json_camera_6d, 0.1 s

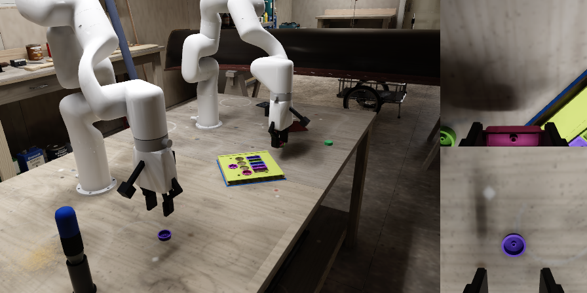R -146 136 842, 4 92 39, -85 -17 50, 45. L 217 -28 1270, 4 92 39, -61 33 -72, 52. Camera 555, -4 -92 -39
{"right": {"position": [-0.146, 0.136, 0.842], "rotation": [-0.529, 0.351, -0.773, -0.848, -0.174, 0.501], "gripper": 0.045}, "left": {"position": [0.217, -0.028, 1.270], "rotation": [0.789, 0.213, -0.576, -0.613, 0.327, -0.719], "gripper": 0.052}}

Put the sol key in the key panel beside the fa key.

{"right": {"position": [-0.146, 0.136, 0.842], "rotation": [-0.529, 0.351, -0.772, -0.848, -0.174, 0.502], "gripper": 0.045}, "left": {"position": [0.192, -0.012, 1.230], "rotation": [0.633, 0.281, -0.722, -0.774, 0.271, -0.573], "gripper": 0.042}}
